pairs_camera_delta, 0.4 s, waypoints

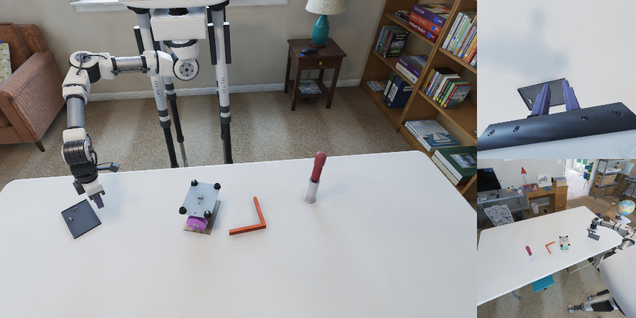R -488 149 962, -5 75 66, 65 52 -55, 24. Base. Camera 851, -1 -73 -69

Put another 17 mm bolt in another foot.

position x=-128 y=+21 z=+52 rotation rx=+2.9 ry=-13.9 rz=-16.8 | base forward=+0 left=+0 turn_left=+0.0
